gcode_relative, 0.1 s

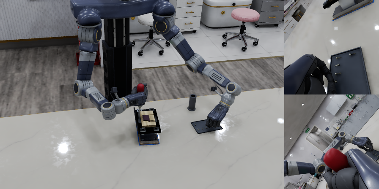R 346 -12 244, -77 63 7, 63 77 8, 0, tips 35 62 103, 20 35 71, 6 36 68, -9 32 63, -22 31 60. L 524 318 13, 1 -3 -100, -34 94 -3, 0, tips 18 -40 106, 19 -52 108, 7 -45 63, -10 -42 56, -22 -42 51. Base. Camera 1620 -558 1149, -76 32 -57, 38 93 2

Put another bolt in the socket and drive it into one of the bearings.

T1 G91 G1 X0.4 Y-0.2 Z3.0
T2 G91 G1 X-4.4 Y-3.2 Z7.6 A-1.3 B0.5 C1.5 S0.0
T2 M100 (index) 0.2 1.1 -0.6
